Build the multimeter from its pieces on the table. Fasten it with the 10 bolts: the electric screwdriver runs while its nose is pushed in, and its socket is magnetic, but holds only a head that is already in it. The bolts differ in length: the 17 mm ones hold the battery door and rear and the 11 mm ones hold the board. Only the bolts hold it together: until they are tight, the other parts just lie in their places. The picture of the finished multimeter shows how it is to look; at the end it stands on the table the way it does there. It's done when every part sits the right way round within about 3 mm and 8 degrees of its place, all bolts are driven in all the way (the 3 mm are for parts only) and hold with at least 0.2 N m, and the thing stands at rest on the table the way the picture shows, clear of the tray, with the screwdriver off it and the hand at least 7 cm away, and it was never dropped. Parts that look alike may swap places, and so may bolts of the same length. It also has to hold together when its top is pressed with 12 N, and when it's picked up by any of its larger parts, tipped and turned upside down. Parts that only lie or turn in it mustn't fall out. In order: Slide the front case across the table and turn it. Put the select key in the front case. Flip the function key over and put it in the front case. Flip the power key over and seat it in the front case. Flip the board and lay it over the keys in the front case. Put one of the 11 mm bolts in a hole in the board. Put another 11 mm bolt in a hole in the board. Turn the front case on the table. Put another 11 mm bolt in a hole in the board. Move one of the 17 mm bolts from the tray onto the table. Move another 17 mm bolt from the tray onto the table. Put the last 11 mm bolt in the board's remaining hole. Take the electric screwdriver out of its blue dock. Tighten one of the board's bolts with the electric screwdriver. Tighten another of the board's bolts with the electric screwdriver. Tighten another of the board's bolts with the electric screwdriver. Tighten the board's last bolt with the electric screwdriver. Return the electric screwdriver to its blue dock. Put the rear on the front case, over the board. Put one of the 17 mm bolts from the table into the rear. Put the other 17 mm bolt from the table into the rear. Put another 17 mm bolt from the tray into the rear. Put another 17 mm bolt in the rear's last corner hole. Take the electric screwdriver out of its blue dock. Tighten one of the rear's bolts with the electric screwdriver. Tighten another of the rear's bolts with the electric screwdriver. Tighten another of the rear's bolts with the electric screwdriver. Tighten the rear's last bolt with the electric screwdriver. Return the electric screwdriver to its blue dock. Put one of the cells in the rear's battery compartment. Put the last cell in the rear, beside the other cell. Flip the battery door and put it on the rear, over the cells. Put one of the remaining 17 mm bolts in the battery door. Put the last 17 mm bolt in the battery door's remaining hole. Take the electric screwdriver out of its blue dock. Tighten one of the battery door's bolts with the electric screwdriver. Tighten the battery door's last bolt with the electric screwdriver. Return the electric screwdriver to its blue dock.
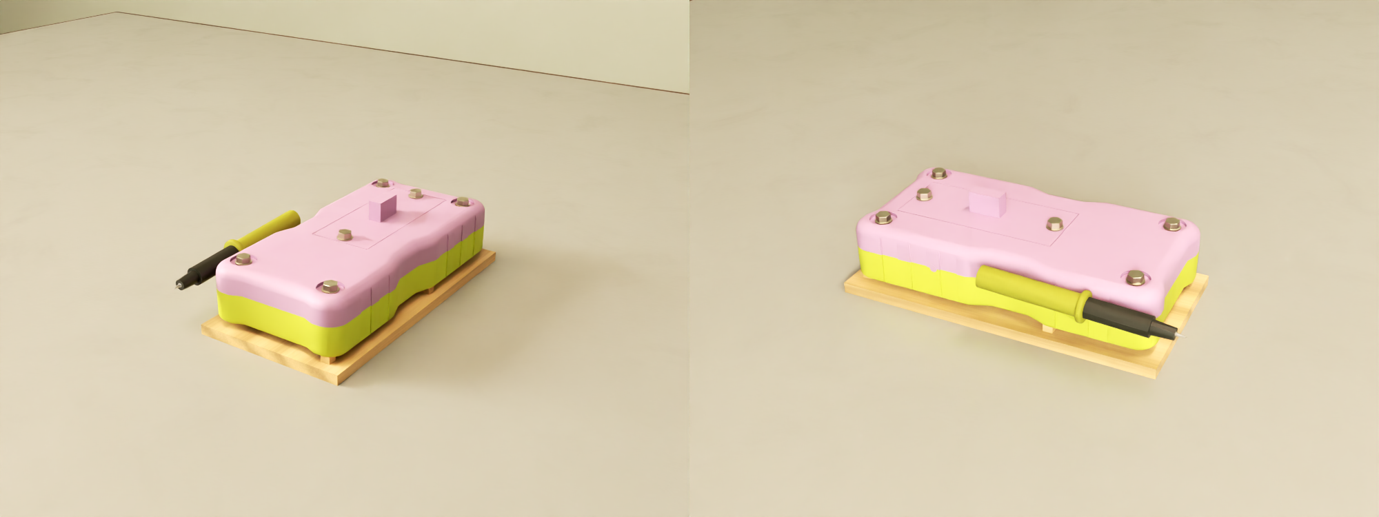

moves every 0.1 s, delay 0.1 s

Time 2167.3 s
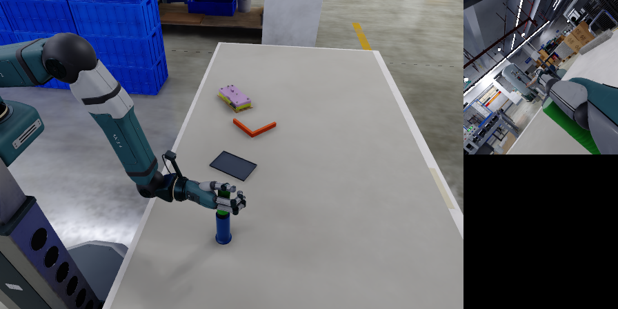C541 R504648392592499540540500408000t564595580i523580605m505584611e417567404

hold
Ri500493497m500493497
Ri500487493m500486492
Ri500488493m500486492
Ri500497498m500497498
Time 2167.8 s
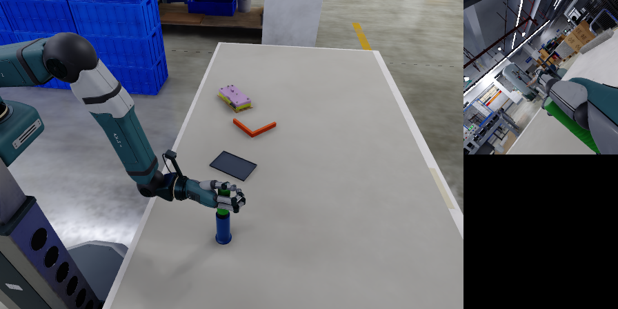C541 R504648392592499540540500408000t564595580i523573601m505576607e418567404

Rt500501500i500497498m500497498
Rt498501499i500497497m500496497
Rt496502499i500496497
Ri500496496m500495496
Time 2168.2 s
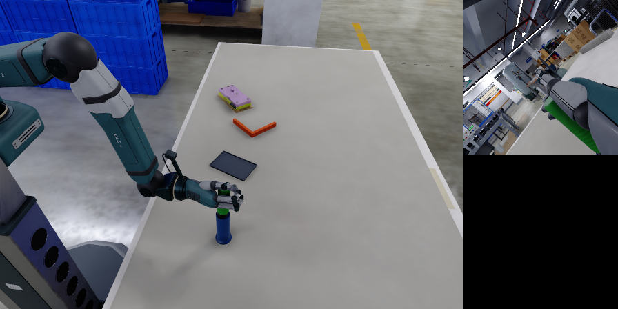C541 R504648392592499540540500408000t564596580i523567597m505570603e418567404

Rt496502499i500495496m500495495
Rt496502499i500495495m500494494
Rt496502499i500495495m500495494
R502500500t497501499i500496495m500496495
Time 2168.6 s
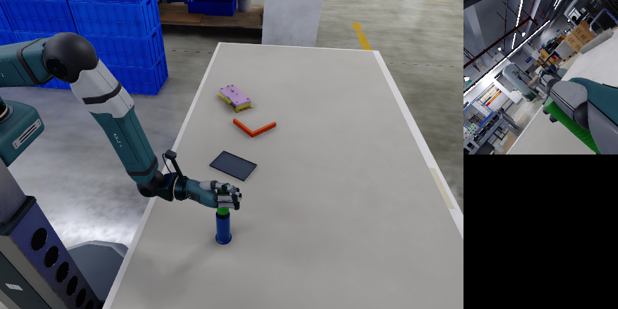C541 R504648392592499540540500408000t558598579i523561591m505562596e418567404

R504500499t497501500i499497496m500496495
R505500499t499500500i499497496m500497495
R505500499t502499501i500497496m500497495
R504500499t505498501i501497496m500497495
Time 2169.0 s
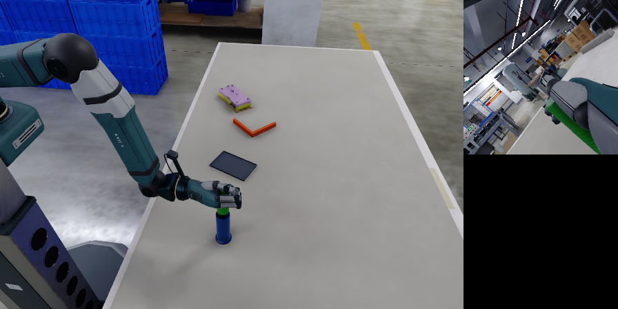C541 R505648392592499540540500408000t555599578i522557587m505557590e418568404

Rt507497501i501497496m500497495
Rt506497501i500497496m500498495
Ri500497495m500498495
Rm500498495
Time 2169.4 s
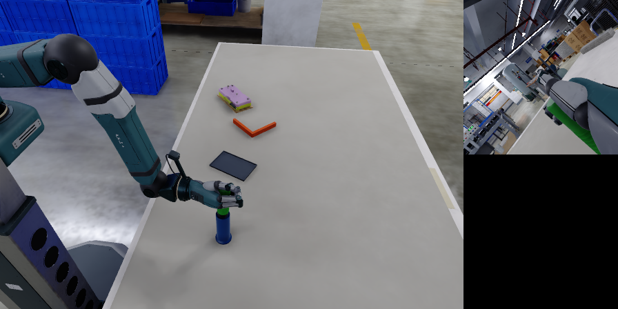C541 R506648392592499540540500408000t563596579i522554585m505554584e418568404

Ri500498495m500498495
Ri500498495m500498495
R500499501m500498495
R499489500i500498495m500498495
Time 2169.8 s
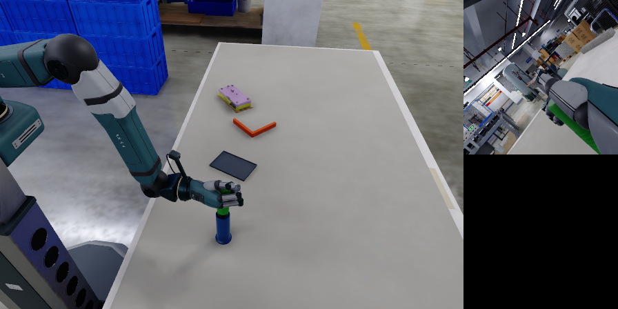C541 R506648392592499540540500408000t565595579i522552582m505552582e418568404

R499477500t499501500i500498495m500498495
R499465500i500498495m500498495
R500459501i500498495
R500454501499500501500m500498495
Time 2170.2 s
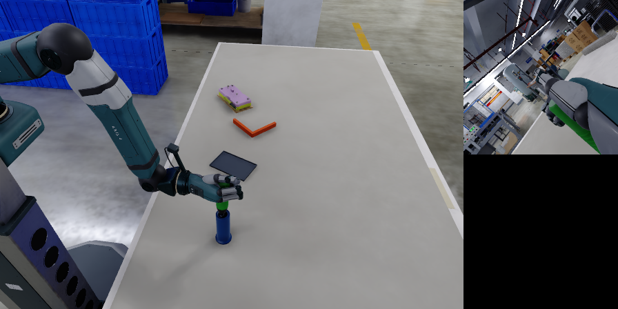C541 R506640392592499540540500408000t566595579i522550581m505550580e416561405

R500452501i500498495
R500452501m500499495
R500457501500500501500m500499494
R500473500i500498495
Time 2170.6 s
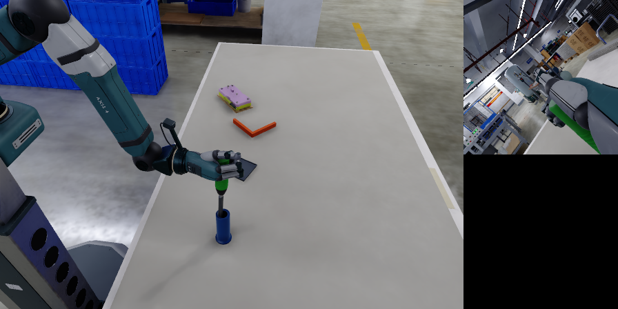C541 R506621392592499540540500408000t566595579i522549581m505549580e409545407

R500489500m500499494
hold
Ri500498494m500499494
hold
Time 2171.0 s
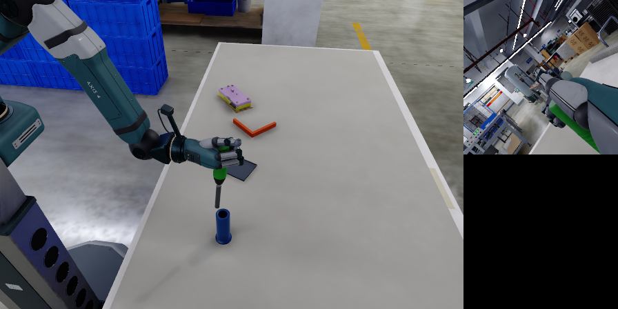C541 R506614392592499540540500408000t566595579i522548580m505548579e405540407

Rm500499494
hold
Rm500499494
hold
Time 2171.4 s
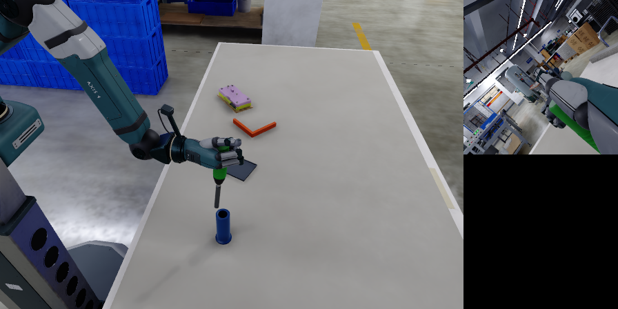C541 R506614392592499540540500408000t567595579i522547580m505547579e405540407

hold
hold
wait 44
R499499509499499501500
R498499523499496501500
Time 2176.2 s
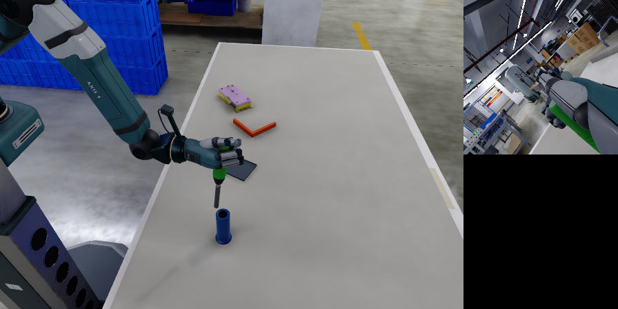C541 R506614392592499540540500408000t567595579i522547580m505547579e405540407

R498499538499494500500
R498499547498492500500
R498500551498491500500
R497499553498491500500
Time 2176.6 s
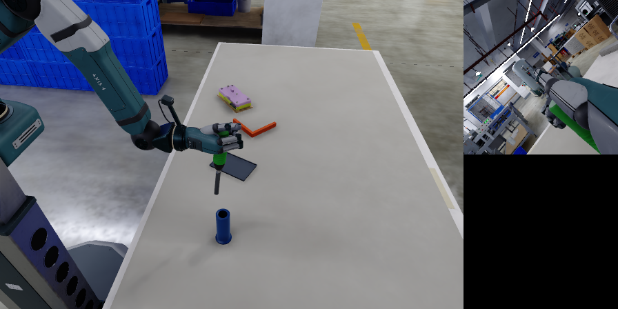C541 R505614408588500548548498412000t567595579i522547580m505547579e406539413

R497499554498491500500
R498499554498491500500
R498499553498491500500
R497499554499491500500
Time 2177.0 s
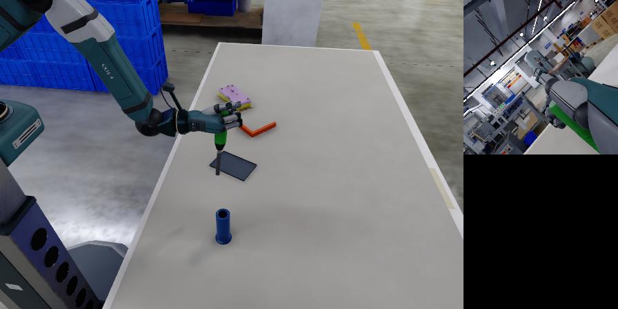C541 R504614430581501559559496419000t567595579i522547580m505547579e406538421

R496499554499490500500
R497500555498490500500
R498500554498491500500
R498499554498491500500
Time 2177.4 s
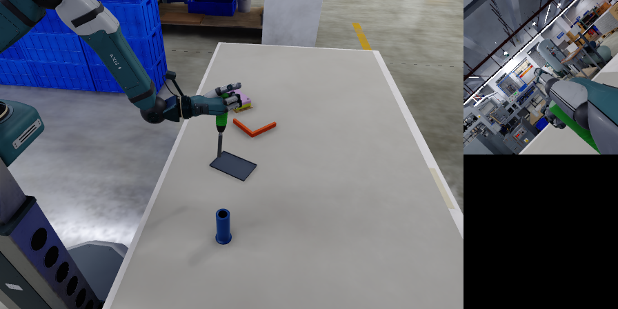C541 R503614452572502569569494428000t567595579i522547580m505547579e406539431

R497498554498491500500
R496499553498491499500
R496500553498491499500
R496500553498491500500
